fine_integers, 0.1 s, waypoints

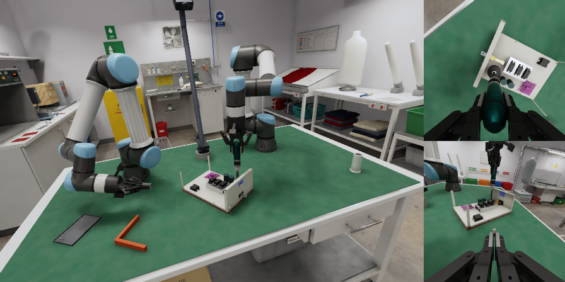R 382 -350 878, 16 95 -25, 98 -14 11, 2. L 426 58 987, 1 -2 -100, -54 -84 1, 30. Camera 1167 -251 1360, -89 24 -38, 29 95 -8
38226,-35015,87839,-14754,-13946,-12578,182,42553,5816,98663,29984,-8853,214,2972

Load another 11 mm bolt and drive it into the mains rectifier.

38085,-33116,87777,-14860,-12668,-12333,0,42552,5812,98263,30034,-8856,231,1992
